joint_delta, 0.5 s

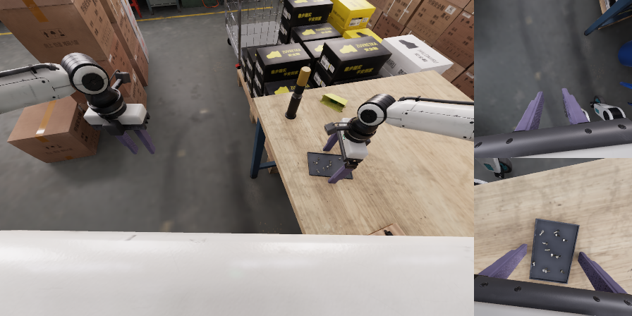R joints 79 52 -109 87 84 -62 -47, 470 -327 13, 0 0 -100, 100 -9 0, 122. L joints 81 56 -96 99 83 -78 -135, 460 299 108, 0 0 -100, 2 -100 0, 44. Torso joints 399. Base. Camera 138 1 592, 52 1 -86, 1 -100 0

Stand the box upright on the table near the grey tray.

R536571528534558447372505 L500500500501500499501500 B500500500
